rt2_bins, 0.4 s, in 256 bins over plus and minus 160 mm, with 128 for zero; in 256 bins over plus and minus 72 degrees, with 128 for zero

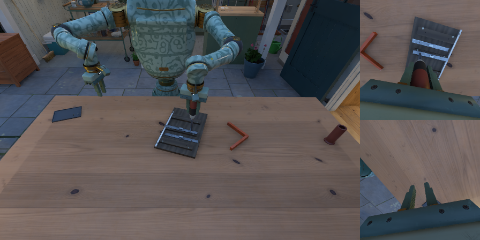R 467 -284 180, 0 0 -100, 96 -26 0, 24. L 587 165 171, 0 0 -100, -27 -96 0, 32. Base. Camera 1191 106 690, -72 0 -69, -1 100 1

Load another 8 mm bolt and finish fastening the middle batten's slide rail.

0 128 128 128 128 128 128 200 128 129 123 128 128 128 205 128 128 128
